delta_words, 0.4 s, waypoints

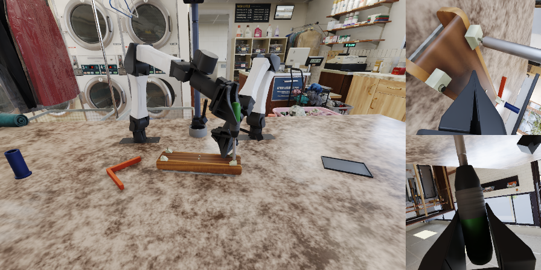R 104 196 547, 76 42 -50, 56 -1 83, 33. L 76 345 584, -51 60 -62, -51 -79 -34, 0. Camera 1167, 0 41 91, 100 1 0

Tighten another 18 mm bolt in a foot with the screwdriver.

R left 2 up 5 away 2 tipaway 0 close 10 L tipaway 0
